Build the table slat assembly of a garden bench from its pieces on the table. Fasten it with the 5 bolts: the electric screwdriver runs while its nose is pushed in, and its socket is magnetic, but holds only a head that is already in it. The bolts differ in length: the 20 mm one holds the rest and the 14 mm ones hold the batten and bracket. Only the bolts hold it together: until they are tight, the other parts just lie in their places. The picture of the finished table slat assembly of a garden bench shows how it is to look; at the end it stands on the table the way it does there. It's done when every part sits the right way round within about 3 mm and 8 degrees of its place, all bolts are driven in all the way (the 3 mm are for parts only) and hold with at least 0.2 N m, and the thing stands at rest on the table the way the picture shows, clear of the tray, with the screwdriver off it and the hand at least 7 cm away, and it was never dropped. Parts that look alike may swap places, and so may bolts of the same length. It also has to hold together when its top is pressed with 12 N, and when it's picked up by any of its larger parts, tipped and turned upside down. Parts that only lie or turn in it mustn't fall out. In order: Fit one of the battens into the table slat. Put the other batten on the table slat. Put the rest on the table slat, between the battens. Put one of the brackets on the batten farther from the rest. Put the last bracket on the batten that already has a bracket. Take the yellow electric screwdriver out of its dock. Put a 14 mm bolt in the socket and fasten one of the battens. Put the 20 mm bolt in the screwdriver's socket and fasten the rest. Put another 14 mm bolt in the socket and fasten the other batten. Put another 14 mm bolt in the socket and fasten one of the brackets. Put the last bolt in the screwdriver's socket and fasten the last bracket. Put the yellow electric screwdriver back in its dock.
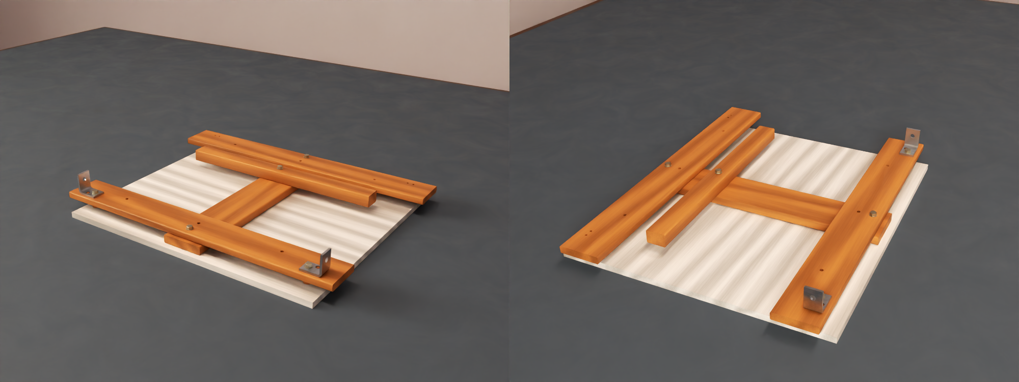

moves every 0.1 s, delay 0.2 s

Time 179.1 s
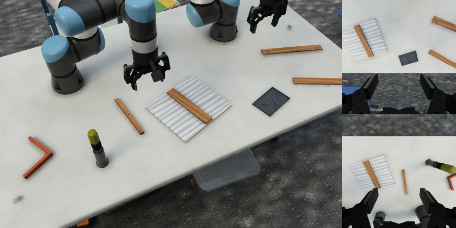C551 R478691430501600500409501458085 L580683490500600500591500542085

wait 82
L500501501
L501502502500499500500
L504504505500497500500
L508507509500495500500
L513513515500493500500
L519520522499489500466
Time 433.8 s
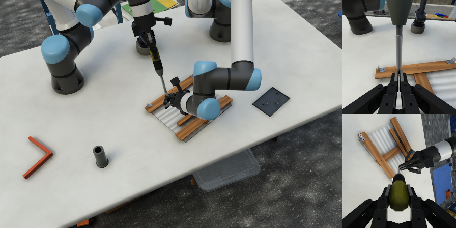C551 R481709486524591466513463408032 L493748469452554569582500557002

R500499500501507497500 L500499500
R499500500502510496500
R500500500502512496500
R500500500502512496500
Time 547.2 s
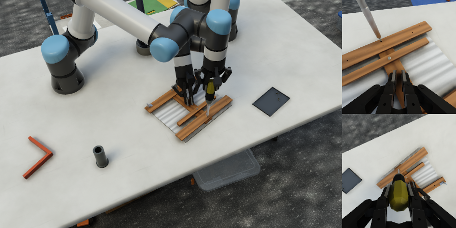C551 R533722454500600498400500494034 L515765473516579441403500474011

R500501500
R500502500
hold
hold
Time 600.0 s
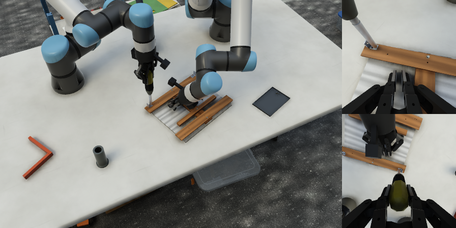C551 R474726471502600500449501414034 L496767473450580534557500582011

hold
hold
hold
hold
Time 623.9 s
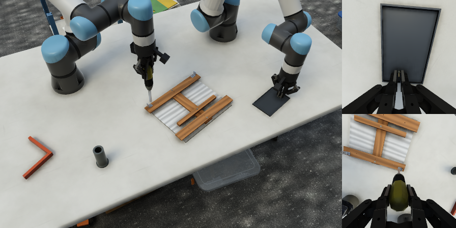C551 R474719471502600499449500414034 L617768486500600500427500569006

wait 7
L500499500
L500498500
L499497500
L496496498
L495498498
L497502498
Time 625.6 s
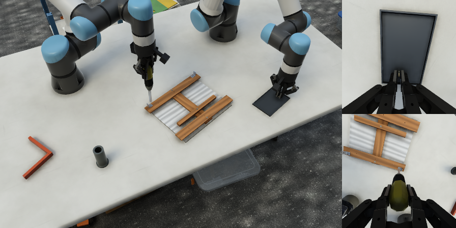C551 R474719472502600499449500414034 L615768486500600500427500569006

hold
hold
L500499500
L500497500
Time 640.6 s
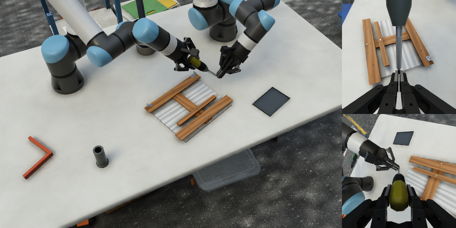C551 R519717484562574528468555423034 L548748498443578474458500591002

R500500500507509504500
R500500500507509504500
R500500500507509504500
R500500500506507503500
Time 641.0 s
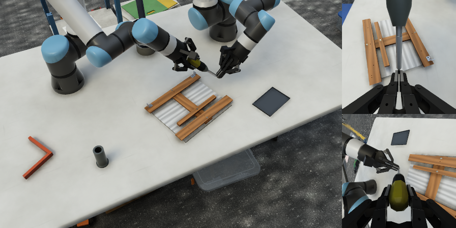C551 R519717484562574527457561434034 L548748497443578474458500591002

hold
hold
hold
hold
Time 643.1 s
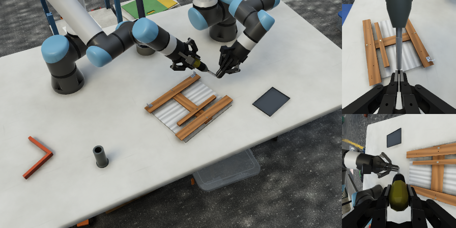C551 R519717484562574527441566453034 L548748497443578474458500591002

R500500500509511504500
R500499500506507503500
hold
hold
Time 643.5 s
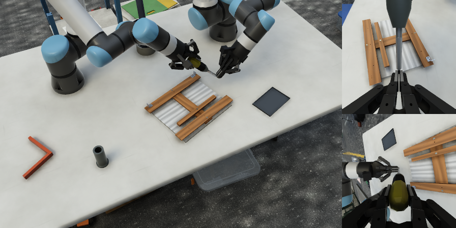C551 R519717484561574527432567470034 L548747497443578474458500591002

R500500500500500500500
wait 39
L500500500500500500514
L500500500500500500505
hold
hold
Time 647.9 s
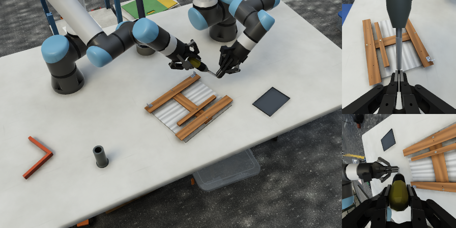C551 R519717484561574527432567471034 L548748497443578474458500591021

hold
L501500500
L502499501
L505496502
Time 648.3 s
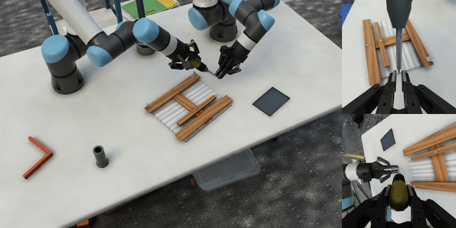C551 R519717484561574527432567471034 L548748497443578474458500591011

L506492503500501500500
R498499502500500501500 L502486500500504500500
R496499504499500502500 L495482497501507499500
R492498507498500503500 L489486494501511499500
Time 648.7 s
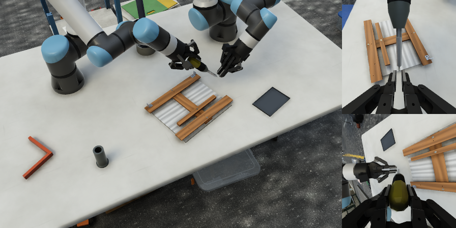C551 R519717484560575527431566471034 L550744498443578475460500592011

R488498511497500506500 L485497492500514499500
R483498517496500510500 L485517490500514499500
R480498522494500512500 L486534490501513499500
R483498524493500514500 L489542493500510499500
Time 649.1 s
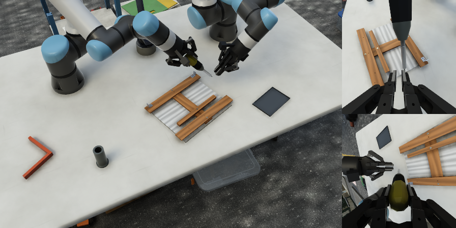C551 R514717489553581524425558468034 L544743495441579486477500597011

R488498526493500515500 L491541495500507500500
R494498525493500515500 L494534497500505500500
R500498523493500514500 L496526498499503500500
R508499523493500514500 L498518499
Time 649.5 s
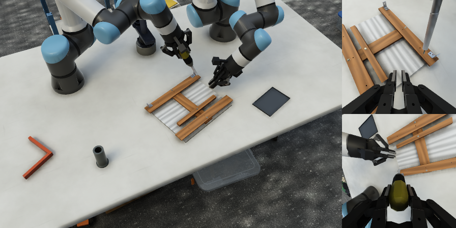C551 R508717500534593514415537463033 L540760492440580495490499600011

R514500523493500514500 L499511500499500499500
R518501522494500514500 L499506499
R520501520495500512500 L500503499500500500500
R518502515496500509500 L500501500
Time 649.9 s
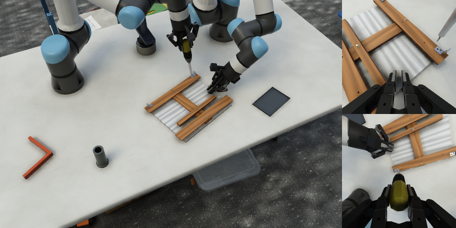C551 R514717510512599504409513461033 L539766492441580495491500600011

R514504510497499506500
R508506505499499503500
R504506502500500501500
R501503500
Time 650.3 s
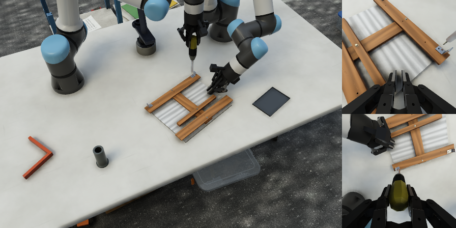C551 R520719515501600499409501460034 L539766492440580495492500600011

R500502500
R500500500500500500500
hold
hold
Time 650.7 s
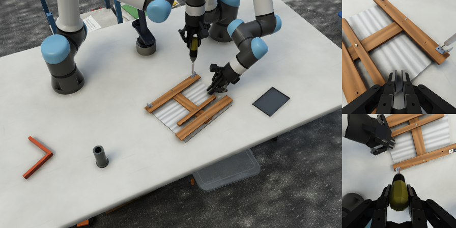C551 R520721515501600499408501460034 L539766492440580495491500600011

hold
hold
hold
hold
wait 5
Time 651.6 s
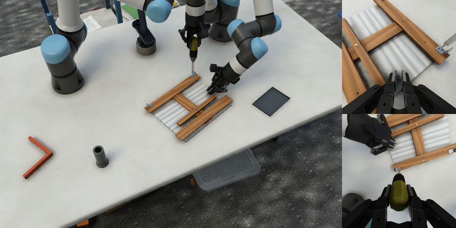C551 R520720515501600499408501460033 L539766492440580495491500600011

hold
hold
hold
hold
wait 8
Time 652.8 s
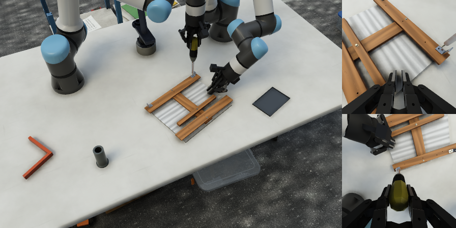C551 R520720515501600499408501460033 L539766492440580495491500600011

hold
hold
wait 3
R500500500 L500501500
L500503500
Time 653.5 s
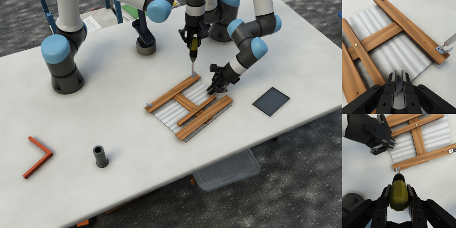C551 R520720515501600499408501460033 L539766492440580495491500600011

R499501499 L500503500
R500501499 L500502500
R500502499 L500502500
R500503499
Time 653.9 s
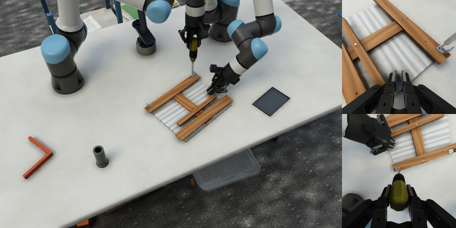C551 R520721515501600499408501460033 L539767492440580495492500600011

R500503500
R500502500
R500501500
hold
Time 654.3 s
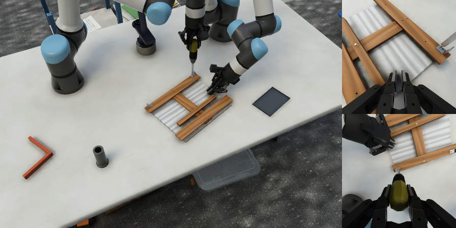C551 R520723514501600499408501460033 L539767492440580495492500600011

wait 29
R500500500
R500502500
R500504500
R500504500
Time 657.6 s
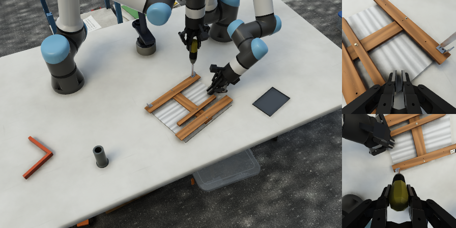C551 R520723514501600499408501460033 L539767492440580495492500600011

R499503500
R499504500
R499505500
R500505500
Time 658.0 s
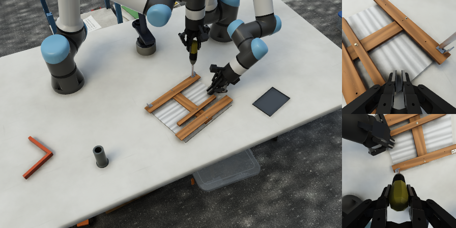C551 R520725514502600499408501460033 L539767492440580495492500600011

R500506500
hold
hold
hold
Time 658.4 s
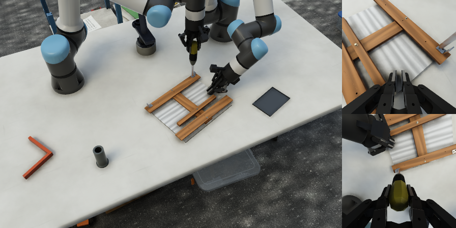C551 R520725514501600499408501460033 L539767492440580495492500600011

hold
hold
hold
hold
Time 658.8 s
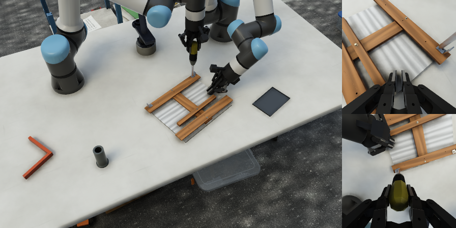C551 R520725514501600499408501460033 L539767492440580495492500600011

hold
R499505500
hold
hold
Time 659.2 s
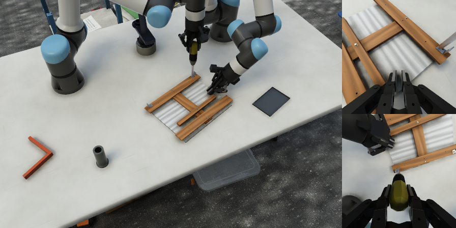C551 R520726514501600499408501460033 L539767492440580495492500600011

hold
hold
hold
hold
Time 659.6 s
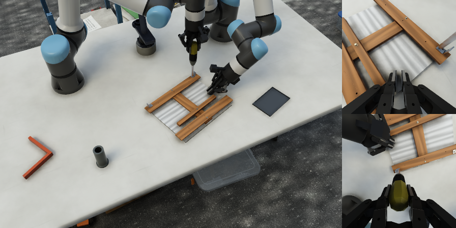C551 R520726514502600499408501460033 L539767492440580495492500600011

hold
hold
R500505500
hold
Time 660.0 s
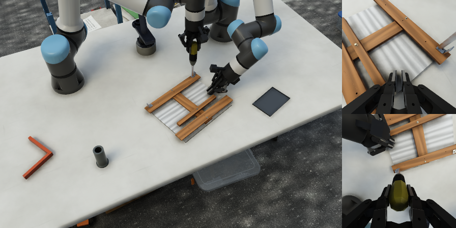C551 R520726514502600499408501460033 L539767492440580495492500600011

hold
hold
hold
hold
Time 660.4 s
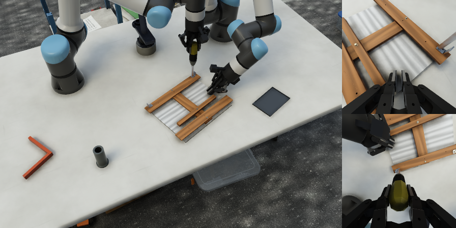C551 R520726514501600499408501460033 L539767492440580495492500600011

hold
hold
hold
hold
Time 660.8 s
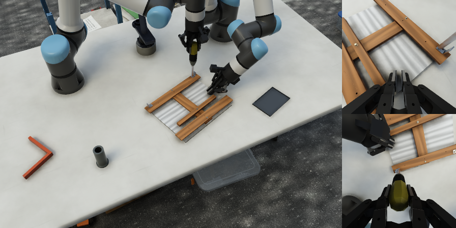C551 R520726514501600499408501460033 L539767492440580495492500600011

hold
R499505500
hold
hold
